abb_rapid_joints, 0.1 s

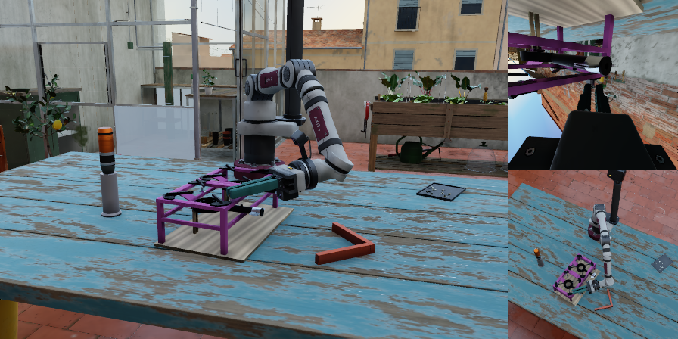R joints -33 75 63 -120 96 -70, 581 98 121, 66 -75 -12, 75 66 3, 6. Camera 1343 339 364, -94 -25 -24, -26 97 1
MoveAbsJ [-33.5,74.9,63.4,-120.3,95.6,-69.6], vmax, fine, tool0;
g_MoveTo 6.0;

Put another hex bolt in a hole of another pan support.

MoveAbsJ [-33.2,75.0,63.3,-120.3,95.3,-69.6], vmax, fine, tool0;
g_MoveTo 0.0;
